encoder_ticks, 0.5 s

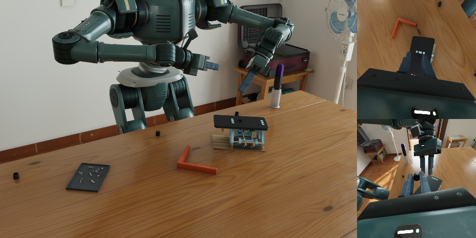R joints 71 56 -79 115 -42 37 -74, 402 -34 294, -2 95 -31, 99 7 15, 17. L joints 71 46 -74 106 -82 66 -77, 443 76 208, 0 -57 -82, -74 55 -38, 28. Torso joints 408. Base. Camera 1435 -905 688, -74 53 -40, 57 82 4
2854,2685,1147,3355,1567,2468,1202,17,2855,2571,1207,3258,1110,2803,1168,28,408,0,0,2048

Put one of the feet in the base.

2761,2575,1224,3308,1737,2388,1126,0,2812,2659,1257,3281,1291,2697,1471,28,402,0,0,2048
